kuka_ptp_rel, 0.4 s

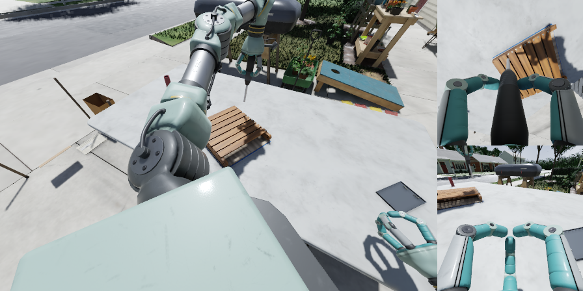R joints 36 32 -44 85 -73 45 -146, 578 -43 868, 34 93 -14, 79 -36 -50, 10, tips 0 -13 132, 11 7 133, -11 7 132. L joints 116 56 -119 37 -119 123 -145, 489 633 1040, -4 -2 -100, 18 -98 1, 28, tips 0 21 133, 20 -14 132, -17 -10 131. Torso joints 328. Base. Head 64 50. Camera 60 71 1358, 28 57 -77, 90 -44 0

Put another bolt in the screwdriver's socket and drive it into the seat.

R: PTP_REL {A1 0.00, A2 -0.10, A3 0.18, A4 -0.53, A5 0.27, A6 0.44, A7 -0.57}
R: GRIP(10.6)
L: PTP_REL {A1 -0.06, A2 -0.27, A3 0.00, A4 0.00, A5 -0.02, A6 0.05, A7 0.21}
L: GRIP(13.4)
L: SET_thumb({thumb_x 0.0, thumb_y 0.2, thumb_z -1.8})
SET_base({forward 8.6, left -10.2, turn_left 2.50})
